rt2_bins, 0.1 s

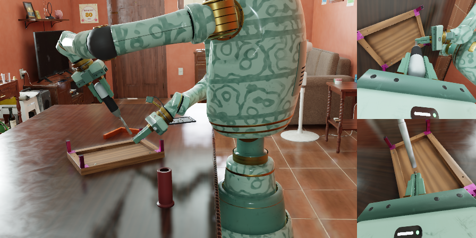R 404 106 66, 63 52 -57, 63 -77 0, 2. L 483 170 239, -36 -32 -88, -87 -23 44, 32. Base. Camera -227 1250 483, 36 -90 -26, -93 -37 -3

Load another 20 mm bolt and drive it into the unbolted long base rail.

0 128 128 128 128 128 128 255 128 128 127 128 128 128 204 128 128 128
